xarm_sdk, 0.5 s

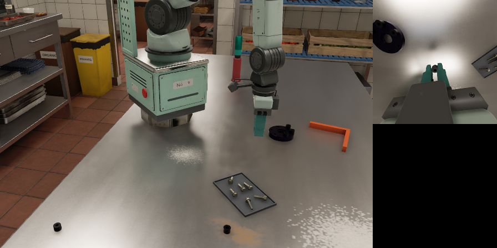R 115 -374 836, 0 0 -100, -64 -77 0, 15. Camera -540 -1012 1318, 47 76 -46, 85 -53 0
arm.set_servo_cartesian([114.7, -374.1, 836.2, 179.9, 0.1, -39.8])
arm.set_gripper_position(139)

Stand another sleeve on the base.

arm.set_servo_cartesian([214.2, -345.5, 830.5, 180.0, 0.1, -39.8])
arm.set_gripper_position(3)
